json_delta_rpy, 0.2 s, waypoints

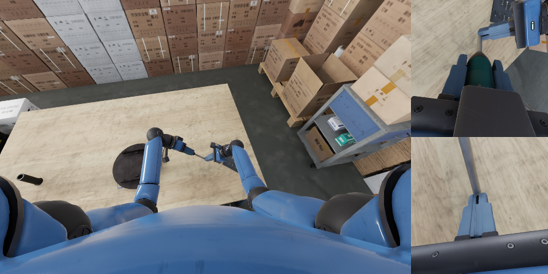R 461 -20 91, 0 69 -73, 100 0 0, 2. L 462 82 206, 0 -61 -79, -46 -70 54, 37. Base. Camera 97 -1 993, 50 -1 -87, -2 -100 0

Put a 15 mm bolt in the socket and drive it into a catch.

{"right": {"position": {"x": -0.1, "y": 0.9, "z": 0.9}, "rotation": {"roll": 0.3, "pitch": 0.0, "yaw": 0.0}, "grip": 0.00}, "left": {"position": {"x": 0.0, "y": -0.8, "z": -0.3}, "rotation": {"roll": 0.4, "pitch": 8.0, "yaw": 10.0}, "grip": 0.28}, "base": {"forward": 0.0, "left": -0.2, "turn_left": 0.0}}
